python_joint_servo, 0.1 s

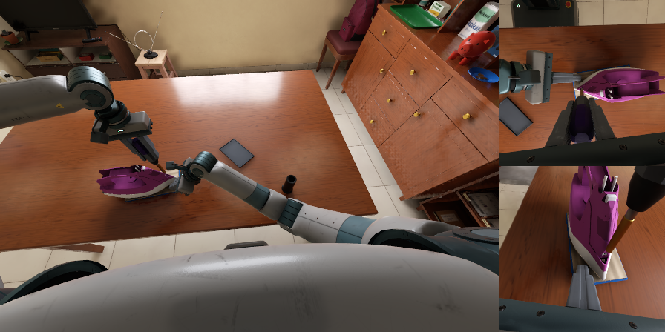R joints 23 -6 -56 92 31 -70 158, 450 283 23, 10 66 -75, 99 -15 0, 0. L joints 88 59 -97 124 -96 84 72, 489 302 203, 0 -1 -100, -12 99 -1, 29. Torso joints 762. Base. Camera 119 -5 711, 50 -5 -86, -9 -100 0
right.servo_j([0.397, -0.106, -0.971, 1.605, 0.548, -1.226, 2.761])
right.gripper.move(0.000)
left.servo_j([1.532, 1.035, -1.687, 2.161, -1.668, 1.458, 1.255])
left.gripper.move(0.029)
torso.move(0.762)
base.move(0.000, 0.000, 0.000)

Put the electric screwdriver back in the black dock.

right.servo_j([0.397, -0.109, -0.977, 1.576, 0.539, -1.228, 2.760])
left.servo_j([1.534, 1.035, -1.686, 2.159, -1.665, 1.459, 1.252])
left.gripper.move(0.019)
